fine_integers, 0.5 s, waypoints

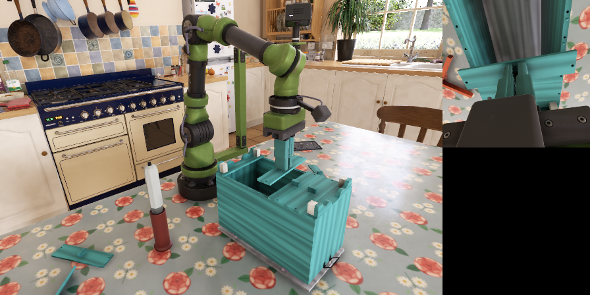R 358 13 228, 1 0 -100, -17 98 0, 7. Camera 718 -415 500, -75 53 -39, 59 80 -5
35836,1274,22819,-2714,31156,-21,653

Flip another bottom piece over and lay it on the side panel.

35878,1144,21145,-1765,31311,-16,0
